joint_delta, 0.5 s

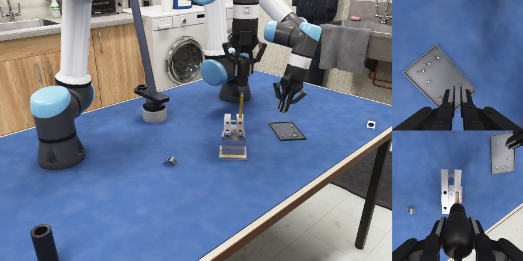R joints 40 12 85 98 90 -95, 414 59 286, 0 0 -100, 71 71 0, 35. L joints -11 -6 134 121 75 92, 421 290 98, -8 -28 -96, -97 -22 14, 8. Camera 1120 -760 592, -68 59 -44, 66 75 -1

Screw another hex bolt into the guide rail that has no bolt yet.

R500500499499500500490 L569486562621629675501
